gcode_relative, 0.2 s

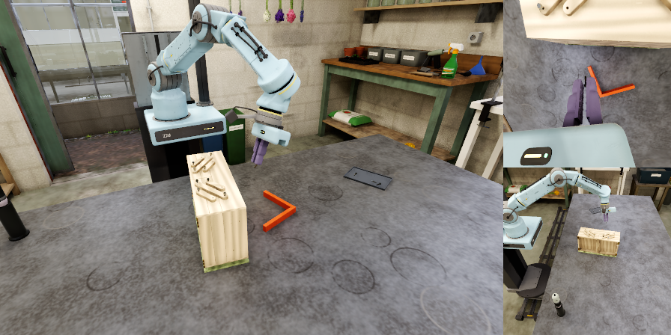R 724 111 219, 13 -37 -92, -99 -11 -9, 6. Base. Camera 1272 -139 521, -81 35 -48, 41 91 -2

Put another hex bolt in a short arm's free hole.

G91 G1 X9.6 Y-26.6 Z4.0 A9.0 B1.4 C-3.2 S0.3
